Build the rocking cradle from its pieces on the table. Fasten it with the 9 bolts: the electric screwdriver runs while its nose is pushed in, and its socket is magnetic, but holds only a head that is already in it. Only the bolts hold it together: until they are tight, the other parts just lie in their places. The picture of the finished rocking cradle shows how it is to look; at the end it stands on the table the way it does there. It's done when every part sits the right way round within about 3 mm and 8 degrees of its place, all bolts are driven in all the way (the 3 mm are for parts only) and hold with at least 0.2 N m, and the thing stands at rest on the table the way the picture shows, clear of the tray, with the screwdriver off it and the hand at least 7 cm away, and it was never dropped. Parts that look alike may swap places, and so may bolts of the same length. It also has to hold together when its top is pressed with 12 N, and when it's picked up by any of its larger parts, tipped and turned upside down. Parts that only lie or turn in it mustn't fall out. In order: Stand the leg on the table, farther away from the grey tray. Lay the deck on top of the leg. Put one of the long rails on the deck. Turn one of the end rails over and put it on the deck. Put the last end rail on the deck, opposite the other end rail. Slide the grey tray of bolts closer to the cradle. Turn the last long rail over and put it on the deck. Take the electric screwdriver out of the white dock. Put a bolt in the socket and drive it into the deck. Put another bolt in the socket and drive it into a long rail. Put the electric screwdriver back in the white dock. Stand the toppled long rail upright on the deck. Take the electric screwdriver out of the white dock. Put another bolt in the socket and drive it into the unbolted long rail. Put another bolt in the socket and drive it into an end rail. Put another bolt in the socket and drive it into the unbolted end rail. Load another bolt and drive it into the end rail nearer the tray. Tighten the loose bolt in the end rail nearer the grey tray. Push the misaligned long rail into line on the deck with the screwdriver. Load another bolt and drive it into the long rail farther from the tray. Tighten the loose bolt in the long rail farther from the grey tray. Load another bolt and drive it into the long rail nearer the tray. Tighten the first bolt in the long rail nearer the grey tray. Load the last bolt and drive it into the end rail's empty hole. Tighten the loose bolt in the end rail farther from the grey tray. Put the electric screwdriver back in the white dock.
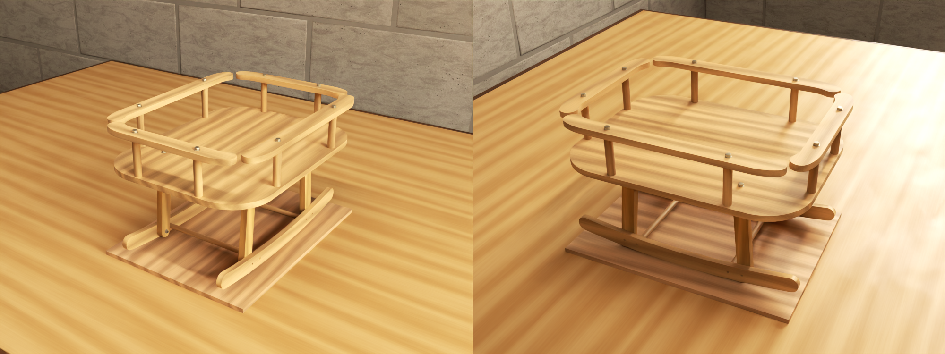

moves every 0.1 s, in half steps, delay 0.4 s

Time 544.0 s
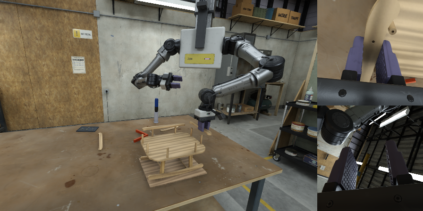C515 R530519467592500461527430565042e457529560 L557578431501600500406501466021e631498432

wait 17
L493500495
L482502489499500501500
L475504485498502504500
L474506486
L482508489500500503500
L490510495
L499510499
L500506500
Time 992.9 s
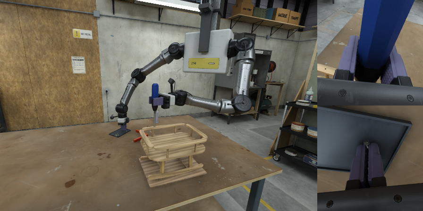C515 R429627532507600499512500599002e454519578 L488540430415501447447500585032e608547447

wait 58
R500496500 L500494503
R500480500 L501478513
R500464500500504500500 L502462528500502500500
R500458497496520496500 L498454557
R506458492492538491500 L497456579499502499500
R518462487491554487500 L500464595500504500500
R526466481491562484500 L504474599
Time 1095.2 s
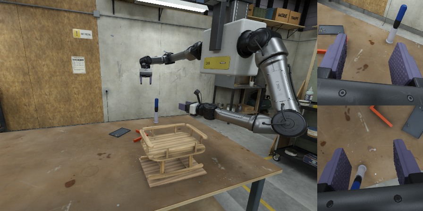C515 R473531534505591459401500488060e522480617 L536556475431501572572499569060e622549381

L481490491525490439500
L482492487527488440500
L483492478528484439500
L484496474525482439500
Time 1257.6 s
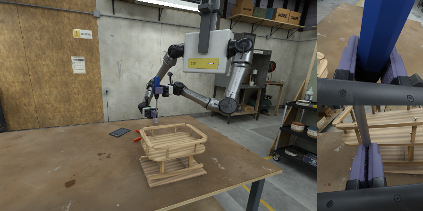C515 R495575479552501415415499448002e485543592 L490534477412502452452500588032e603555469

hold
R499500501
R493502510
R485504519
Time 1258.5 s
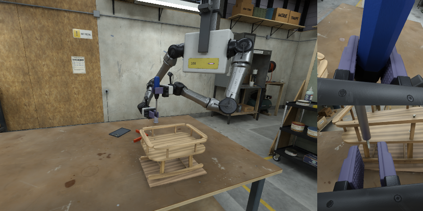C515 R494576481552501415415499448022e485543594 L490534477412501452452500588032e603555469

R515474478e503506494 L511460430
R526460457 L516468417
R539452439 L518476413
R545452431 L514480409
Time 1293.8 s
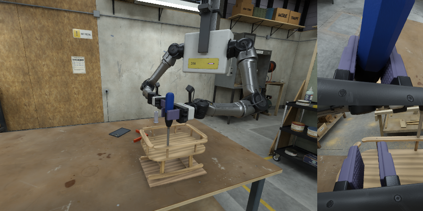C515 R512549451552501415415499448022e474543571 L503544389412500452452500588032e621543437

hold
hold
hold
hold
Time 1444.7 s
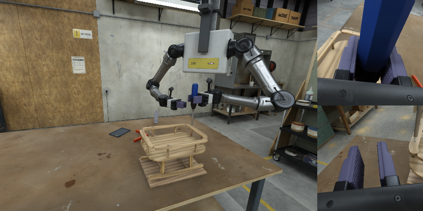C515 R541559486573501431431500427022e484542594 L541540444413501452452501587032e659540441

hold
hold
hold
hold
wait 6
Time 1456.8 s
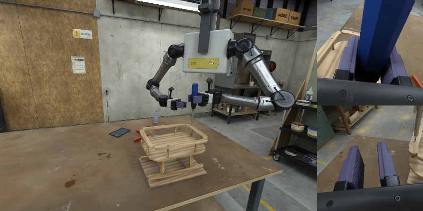C515 R541559486573501431431500427022e484542594 L541539444413501452452501587032e659540441

hold
hold
hold
hold
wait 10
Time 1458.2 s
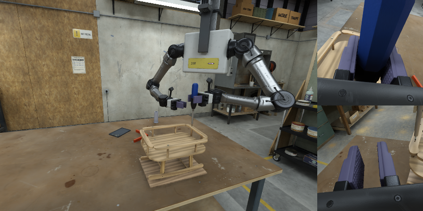C515 R541559486573501431431500427022e484542594 L541539444413501452452501587032e659540441

hold
hold
hold
hold
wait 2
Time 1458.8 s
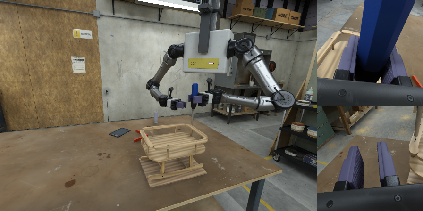C515 R541559486573501431431500427022e484542594 L541539444413501452452501587032e659540441

hold
hold
hold
hold
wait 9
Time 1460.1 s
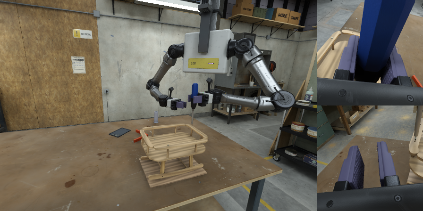C515 R541559486573501431431500427022e484542594 L541539444413501452452501587032e659540441

hold
hold
hold
hold
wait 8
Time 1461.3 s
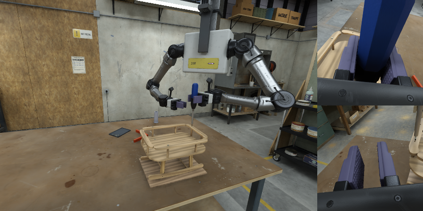C515 R541559486573501431431500427022e484542594 L541539444413501452452501587032e659540441

hold
hold
hold
hold
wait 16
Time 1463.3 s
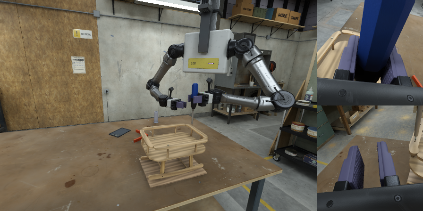C515 R541559486573501431431500427022e484542594 L541539444413501452452501587032e659540441

hold
hold
hold
hold
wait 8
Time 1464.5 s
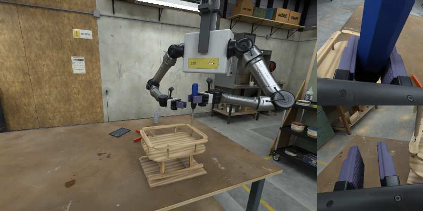C515 R541559486573501431431500427022e484542594 L541539444413501452452501587032e659540441

hold
hold
hold
hold
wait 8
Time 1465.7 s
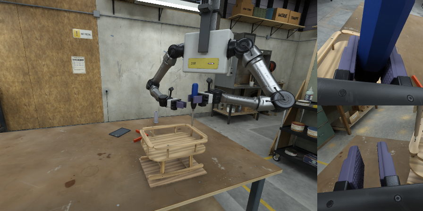C515 R541559486573501431431500427022e484542594 L541539444413501452452501587032e659540441

hold
hold
hold
hold
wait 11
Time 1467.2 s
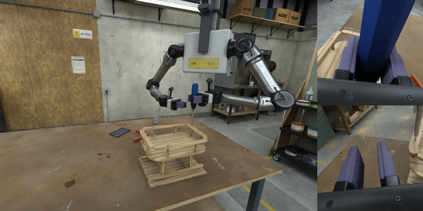C515 R541559486573501431431500427022e484542594 L541539444413501452452501587032e659540441

hold
hold
hold
hold
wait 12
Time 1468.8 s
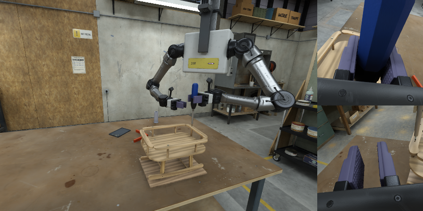C515 R541559486573501431431500427022e484542594 L541539444413501452452501587032e659540441

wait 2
L500500500
L500502500
hold
L500502500
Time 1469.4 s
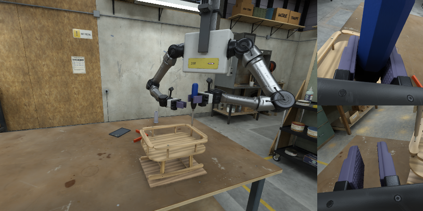C515 R541559486573501431431500427022e484542594 L541539444413501452452501587032e659540441

hold
hold
L500500500
L501502501
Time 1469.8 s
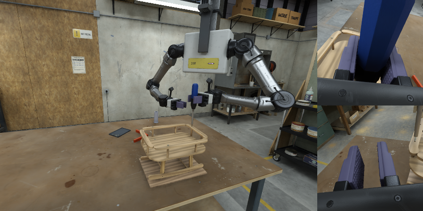C515 R541559486573501431431500427022e484542594 L541540444413501452452501587032e659540441

L499502501
hold
L499502499
hold
L500500500
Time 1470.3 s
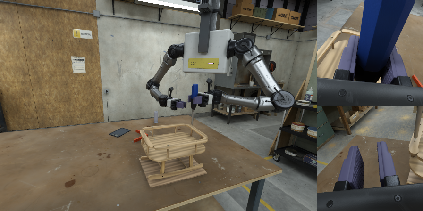C515 R541559486573501431431500427022e484542594 L541540444413501452452501587032e659540441

hold
hold
hold
hold
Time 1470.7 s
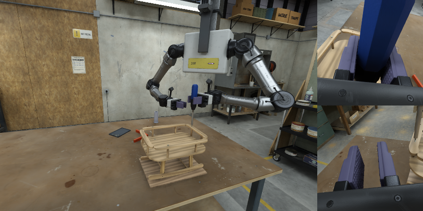C515 R541559486573501431431500427022e484542594 L541541444413501452452501587032e659540442

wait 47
L501502499
L500506497
L500506497
L500506500
L501504501
hold
hold
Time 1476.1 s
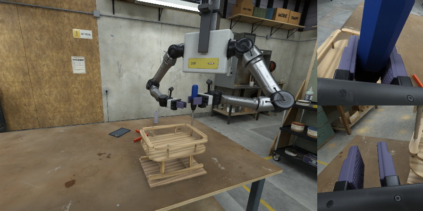C515 R541559486573501431431500427022e484542594 L541542443413501452452501587032e659540442

L501504501
hold
hold
hold
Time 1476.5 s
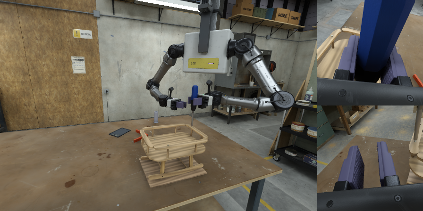C515 R541559486573501431431500427022e484542594 L541542443413500452452501587032e660541442

hold
hold
hold
hold
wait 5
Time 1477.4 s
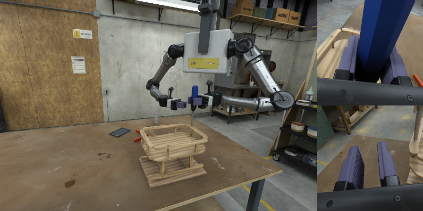C515 R541559486573501431431500427022e484542594 L541542443413500452452501587032e660541442

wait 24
L503506500
hold
hold
L503506503
hold
L501506501
L500506500
hold
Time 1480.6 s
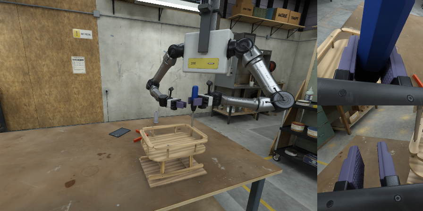C515 R541559486573501431431500427022e484542594 L541543444412500452452501588032e660541442

L499504499
L499506499
L501506499
L504506499
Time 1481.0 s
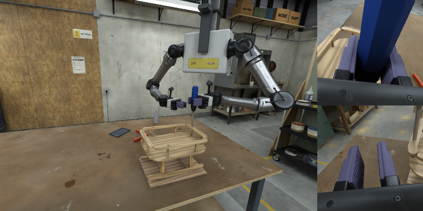C515 R541559486573501431431500427022e484542594 L541543444412501452452500588032e660541443

hold
L501506501
hold
hold
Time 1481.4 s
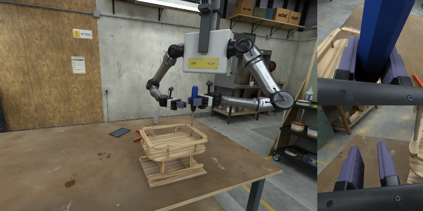C515 R541559486573501431431500427022e484542594 L541543444412500452452500588032e660541443

L501506501
L500508500
hold
L501504499
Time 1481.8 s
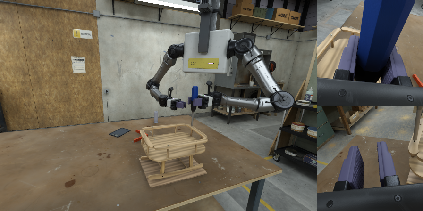C515 R541559486573501431431500427022e484542594 L541543444412500452452501588032e660541443

hold
L501506499
hold
hold
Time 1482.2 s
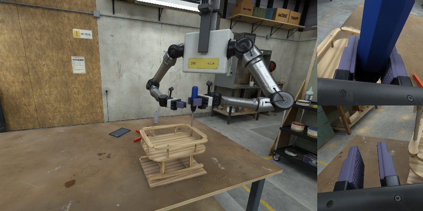C515 R541559486573501431431500427022e484542594 L541543444412500452452500588032e660541443

L501506501
hold
hold
hold
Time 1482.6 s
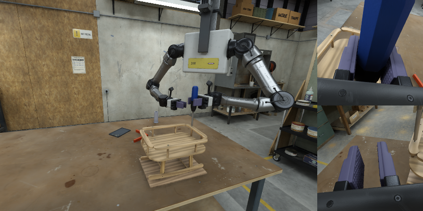C515 R541559486573501431431500427022e484542594 L541543444412500452452500588032e660541443

Le518538570
L501504499
L504504502
hold
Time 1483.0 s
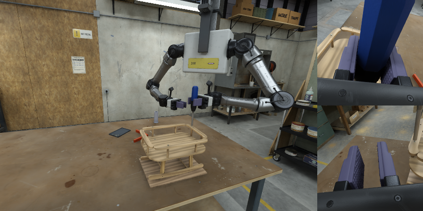C515 R541559486573501431431500427022e484542594 L541543444412500452452500588032e660541443

hold
hold
hold
hold
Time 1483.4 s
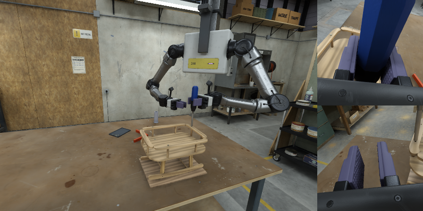C515 R541559486573501431431500427022e484542594 L541543444412501452452500588032e662546451

hold
hold
hold
hold
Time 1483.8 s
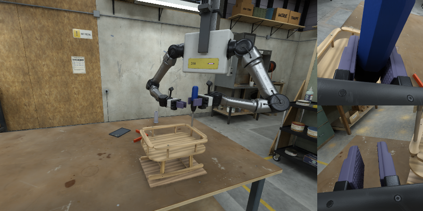C515 R541559486573501431431500427022e484542594 L541543444412501452452501588032e662546451

hold
hold
hold
hold
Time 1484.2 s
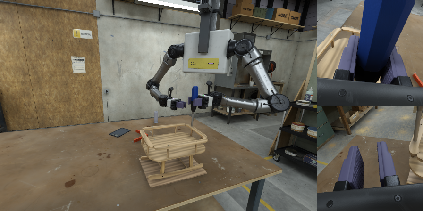C515 R541559486573501431431500427022e484542594 L541543444412501452452501588032e662546451

hold
hold
hold
hold
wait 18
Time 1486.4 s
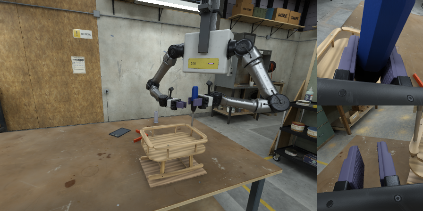C515 R541559486573501431431500427022e484542594 L541543444412501452452501588032e662545451

hold
hold
hold
hold
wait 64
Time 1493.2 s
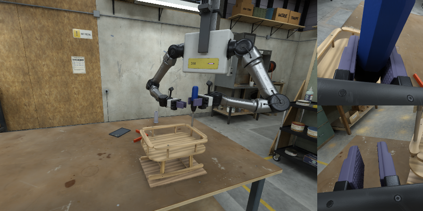C515 R541559486573501431431500427022e484542594 L541543443412501452452501588032e662545451

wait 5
R496496501498500507506 L500484500500498500500
R489488502496498520500 L500450500500492500500
R473486506496494534500 L499434499501490501500
R444494510494490549500 L497460497
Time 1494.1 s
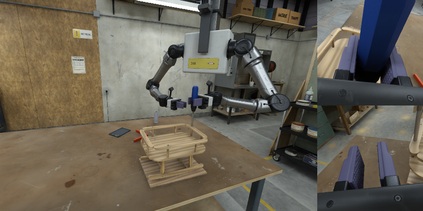C515 R541559486573501431431500427022e484542594 L541543443412501452452501588032e662545451

R423508517492486559500 L499488499
R413524520490482560500
R407534523492478556500
R406540524494478552500
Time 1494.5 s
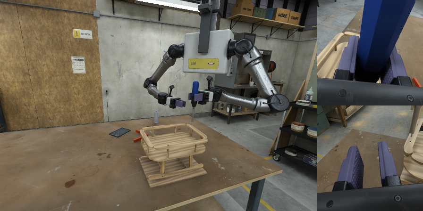C515 R540558486573507432433492427024e476537593 L541537444414501449449501586032e660546450

R404542523494476549500
R407542523494474546500
R410542520497474544500
R409546519498472542500
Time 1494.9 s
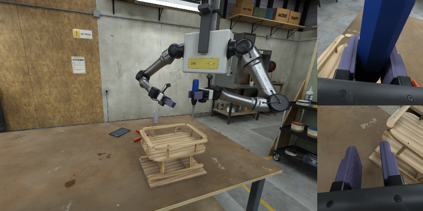C515 R521561491571537441455459420028e460522592 L541534443415501447447500585032e659546449

R407546517498470540500
R409544516497470538500
R410544518498470537500
R413544518501468537500
